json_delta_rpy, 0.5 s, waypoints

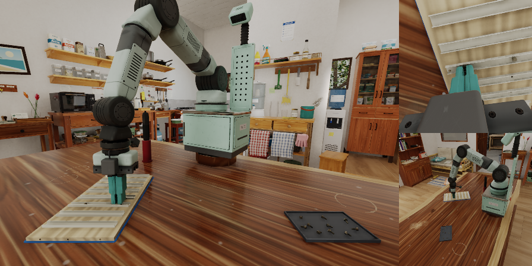R 496 -15 26, 3 1 -100, 57 -82 0, 5. Camera 739 405 270, -82 -55 -16, -56 83 1

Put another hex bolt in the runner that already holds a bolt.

{"arm": {"position": {"x": -0.7, "y": -0.1, "z": -1.0}, "rotation": {"roll": 0.0, "pitch": 0.5, "yaw": 0.0}, "grip": 0.30}}
